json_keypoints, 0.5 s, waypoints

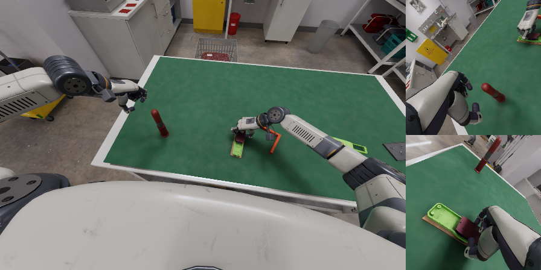R 505 -137 26, -2 1 -100, 14 99 1, 20, tips 16 22 106, 17 72 107, 6 44 70, -10 41 62, -22 40 56. L 441 319 251, 0 -1 -100, -91 42 0, 20, tips 17 -22 107, 17 -71 108, 6 -43 74, -10 -40 66, -21 -39 60. Base. Head 9 60. Camera 116 10 660, 49 8 -87, 15 -99 0
{"right": {"points": [507.0, -138.6, 146.3, 501.7, -157.4, 26.2, 507.5, -117.5, 26.5], "thumb": [16.5, 22.4, 106.4], "index": [16.7, 71.5, 107.5], "middle": [6.3, 43.8, 69.5], "ring": [-10.0, 40.7, 62.0], "little": [-21.6, 39.9, 55.7]}, "left": {"points": [441.6, 319.6, 370.8, 423.2, 327.2, 250.8, 459.5, 310.5, 250.8], "thumb": [16.8, -22.4, 106.5], "index": [16.7, -71.3, 107.5], "middle": [6.2, -43.3, 74.0], "ring": [-10.2, -40.2, 65.8], "little": [-21.5, -39.1, 59.6]}, "base": [0.0, 0.0, 0.000], "head": [0.151, 1.047]}

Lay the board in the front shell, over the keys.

{"right": {"points": [512.2, -139.9, 143.1, 502.0, -157.3, 23.2, 508.1, -119.3, 23.4], "thumb": [16.6, 23.3, 105.8], "index": [16.8, 70.3, 107.2], "middle": [6.3, 43.6, 70.1], "ring": [-10.5, 40.8, 61.5], "little": [-20.6, 39.9, 56.6]}, "left": {"points": [441.7, 319.6, 371.0, 423.2, 327.3, 251.0, 459.7, 310.5, 251.0], "thumb": [16.1, -22.0, 106.6], "index": [16.5, -71.3, 107.4], "middle": [6.2, -43.3, 74.1], "ring": [-10.2, -40.3, 65.9], "little": [-21.5, -39.4, 59.1]}, "head": [0.148, 1.046]}
